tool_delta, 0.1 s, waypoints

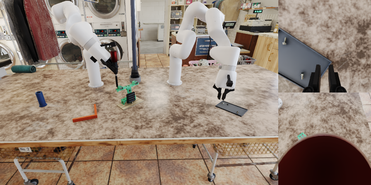R -156 259 854, 66 75 -2, -4 0 -100, 29. L 480 449 826, -16 95 -26, -95 -8 29, 14. Camera 525, -1 45 89, 100 3 0

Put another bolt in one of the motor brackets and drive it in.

R500500499500500500471 L488465507510498492500
